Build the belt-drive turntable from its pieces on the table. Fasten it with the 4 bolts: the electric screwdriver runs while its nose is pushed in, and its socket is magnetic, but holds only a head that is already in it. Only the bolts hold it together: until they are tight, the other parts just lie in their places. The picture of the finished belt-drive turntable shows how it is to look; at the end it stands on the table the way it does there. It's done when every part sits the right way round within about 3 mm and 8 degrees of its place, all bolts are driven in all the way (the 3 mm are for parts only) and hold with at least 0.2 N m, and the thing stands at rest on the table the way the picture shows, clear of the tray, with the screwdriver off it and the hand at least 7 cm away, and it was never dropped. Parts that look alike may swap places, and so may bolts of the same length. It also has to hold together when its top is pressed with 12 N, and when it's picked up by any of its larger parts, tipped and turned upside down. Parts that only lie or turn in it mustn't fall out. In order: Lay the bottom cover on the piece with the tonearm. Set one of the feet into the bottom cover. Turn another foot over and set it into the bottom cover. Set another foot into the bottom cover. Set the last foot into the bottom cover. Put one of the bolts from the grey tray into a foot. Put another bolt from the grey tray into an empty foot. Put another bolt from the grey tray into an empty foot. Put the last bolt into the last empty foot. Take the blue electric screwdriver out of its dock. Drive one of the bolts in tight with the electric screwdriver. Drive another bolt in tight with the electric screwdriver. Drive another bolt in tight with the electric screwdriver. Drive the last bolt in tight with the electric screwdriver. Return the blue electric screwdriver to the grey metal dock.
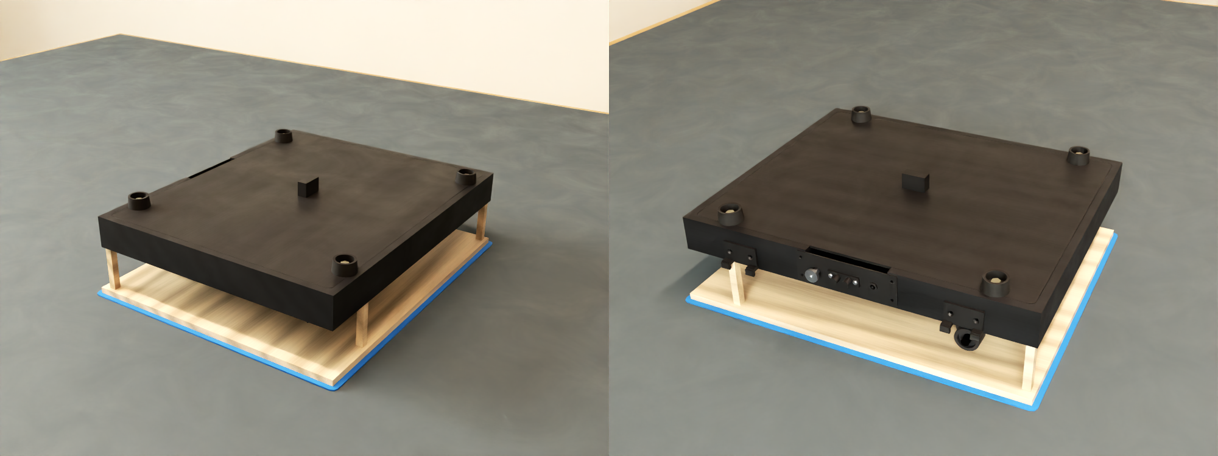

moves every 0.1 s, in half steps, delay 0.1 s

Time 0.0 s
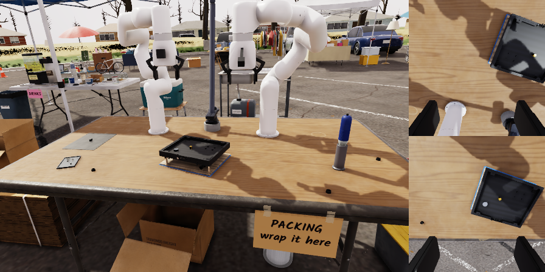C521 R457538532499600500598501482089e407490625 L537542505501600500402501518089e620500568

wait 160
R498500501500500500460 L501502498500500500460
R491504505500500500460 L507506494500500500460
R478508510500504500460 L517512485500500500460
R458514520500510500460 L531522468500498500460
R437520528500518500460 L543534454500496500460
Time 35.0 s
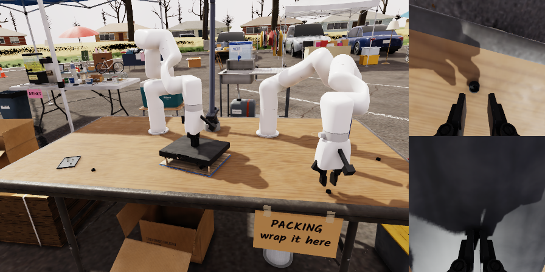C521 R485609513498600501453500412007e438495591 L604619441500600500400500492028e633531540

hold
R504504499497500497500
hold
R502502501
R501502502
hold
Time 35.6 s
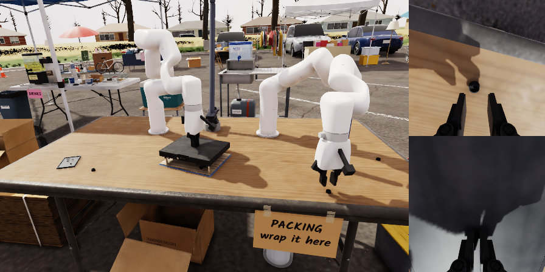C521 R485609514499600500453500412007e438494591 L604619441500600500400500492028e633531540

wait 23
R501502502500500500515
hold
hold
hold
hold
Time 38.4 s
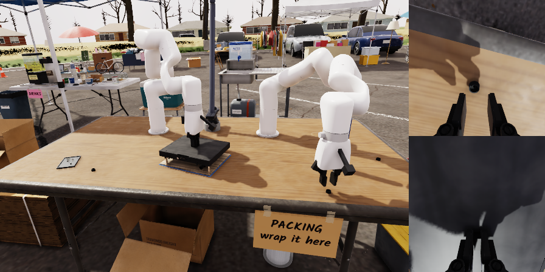C521 R485609514499600500453500412017e438494591 L604619441500600500400500492028e633531540

hold
hold
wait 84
L500502500
L501508498
L503516495
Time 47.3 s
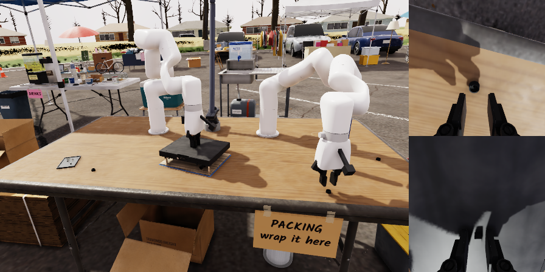C521 R485609514499600500453500412022e438494591 L604619441500600500400500492028e633532540

L505520495
L507520494
L503518495
L499516498
L500512500
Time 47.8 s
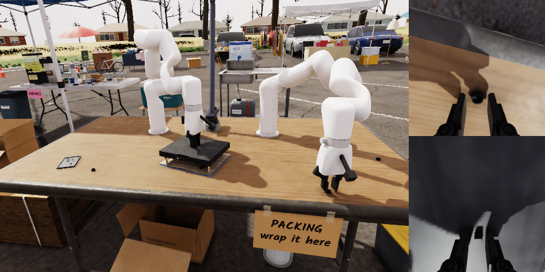C521 R485609514499600500453500412022e438494591 L605624439500600500400500492028e633535538

L502508501
hold
hold
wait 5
L500500500500498500472
hold
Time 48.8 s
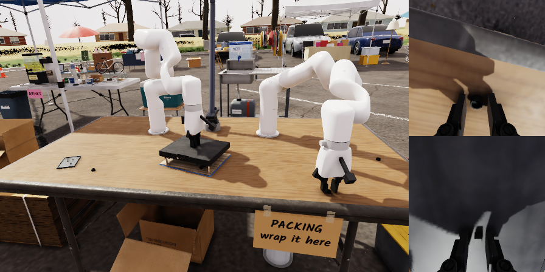C521 R485609514499600500453500412022e438494591 L605625439500600500400500492028e633535538

hold
hold
hold
hold
hold
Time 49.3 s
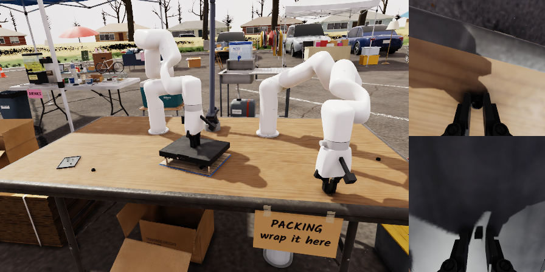C521 R485609514499600500453500412022e438494591 L605625439500600500400500491015e633535538

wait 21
R500498500 L500498500
R500490500 L500488500
R499478498 L500474500
R498462499 L493454506
R490452501 L480442518
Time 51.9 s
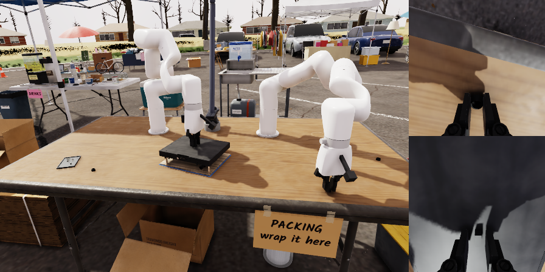C521 R485606514499600500453500412022e437493593 L605621440501600500400500491015e633532540

R466450505 L460434536
R441456511 L445440555
R418468513 L432452567
R409480515 L426458569
R399490516 L423464574e488454537
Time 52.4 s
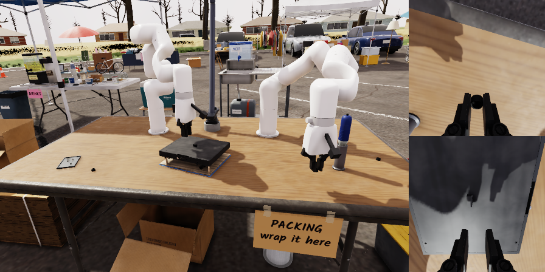C521 R471595516499600500453499412022e428489605 L592606452501600499400501491015e633520550

R402496515 L423466574
R415502514 L424472576
R430506511 L423474574
R453504509 L423476574
R469502507 L420478577
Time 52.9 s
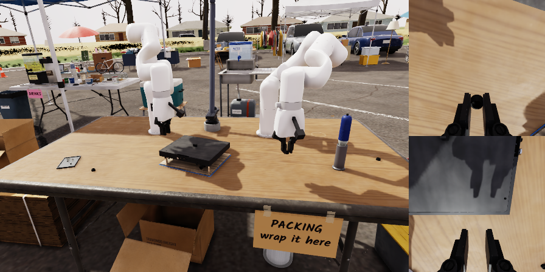C521 R448595520499600500453500412022e422488613 L571598472501600499400501491015e629510559

R487500504 L418482577
L421484572
L419488575
L421488572
L417490575
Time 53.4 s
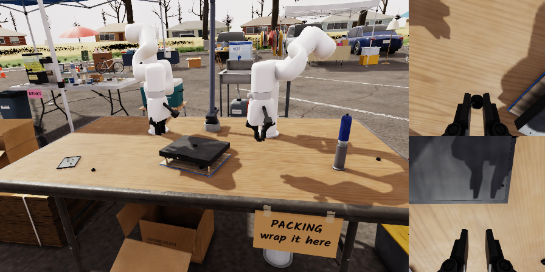C521 R446595520499600500453500412022e422488613 L549594493501600499400501491015e625505563

L419492575e481490493
L422498576
L420502577
L421512574
L426524571
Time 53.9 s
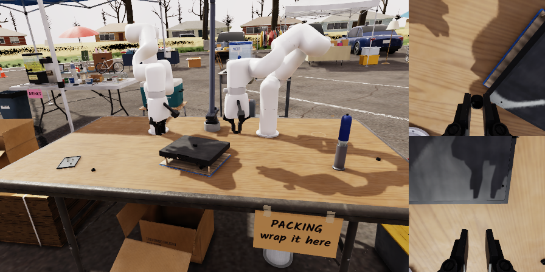C521 R446595520499600500453500412022e422488613 L527593513501600499400501491015e616501561

L446538553e456486485
L469546530
L487542512
L496528501
L503518497
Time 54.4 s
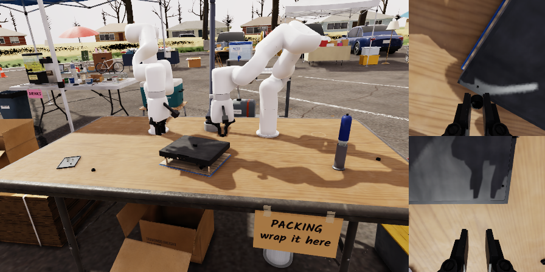C521 R446595520499600500453500412022e422488613 L517603523501600500400501491015e606498559

hold
L501500498
hold
hold
hold
